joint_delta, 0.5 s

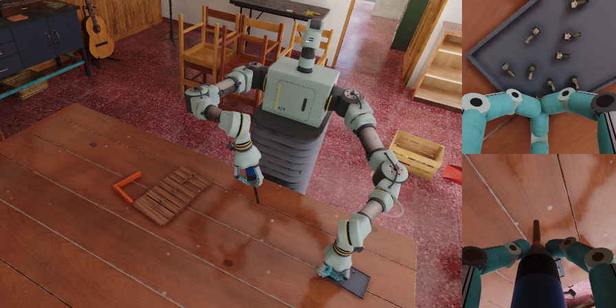R joints 91 17 -78 83 -112 106 87, 521 11 223, -9 31 -94, -57 76 31, 21, tips 0 -19 146, 15 8 146, -19 8 146. L joints 74 42 -85 62 -127 95 70, 592 367 4, 1 0 -100, 22 98 0, 0, tips 0 10 133, 6 -3 131, -7 -3 131. Torso joints 314. Base. Camera 1290 244 997, -71 -30 -64, -45 89 8

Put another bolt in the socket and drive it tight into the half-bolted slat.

R501499500498500501499485t498522488i480489487m528481479 L494499500495500495499500t500494496i494504496m506503496 B500500500
